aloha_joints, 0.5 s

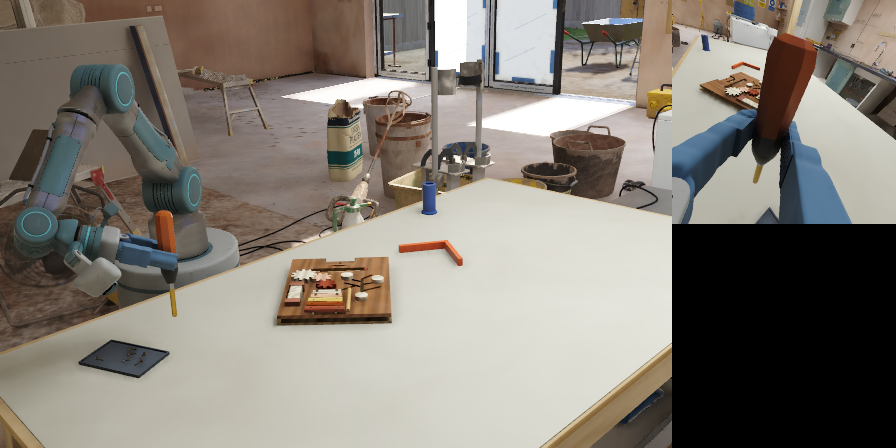R joints 54 35 94 58 94 44, 487 -268 189, 45 82 -36, 88 -48 0, 33. Torso joints 16. Base. Camera 1688 -879 713, -71 62 -34, 67 74 -5
[0.938, 0.618, 1.648, 1.010, 1.645, 0.767, 0.37, 0.016, 0.000, 0.000, 0.000]

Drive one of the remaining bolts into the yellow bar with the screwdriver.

[1.133, 0.688, 1.537, 1.022, 1.644, 0.813, 0.22, 0.016, 0.000, 0.000, 0.000]
